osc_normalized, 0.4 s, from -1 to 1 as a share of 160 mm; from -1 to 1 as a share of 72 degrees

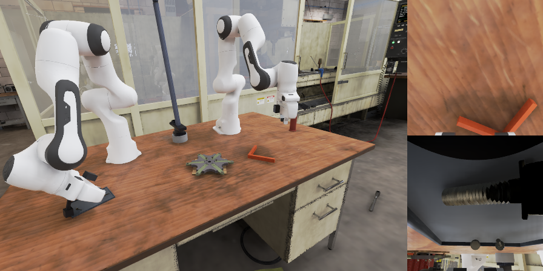R 394 -482 38, -29 65 -71, -91 -41 -1, 13. L 480 402 170, 0 0 -100, 87 -49 0, 30. Camera 1143 -393 473, -84 42 -35, 47 88 -6

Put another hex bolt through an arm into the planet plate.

[-0.031, 0.061, -0.061, -0.006, 0.001, 0.029, 0.67, 0.000, 0.000, 0.000, 0.000, 0.000, 0.000, 0.24]
